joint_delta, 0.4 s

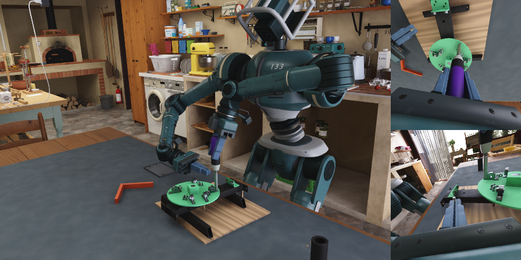R joints 48 49 -84 90 -26 57 -113, 360 -70 94, -25 95 -19, 97 25 0, 2. L joints 105 33 -107 118 -102 67 -115, 437 62 218, 32 -15 -94, 41 91 0, 29. Torso joints 400. Base. Camera 1094 800 584, -60 -75 -28, -77 63 -5

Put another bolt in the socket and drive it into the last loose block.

R500501500502500499500498 L511501510500519511493471 B500500500
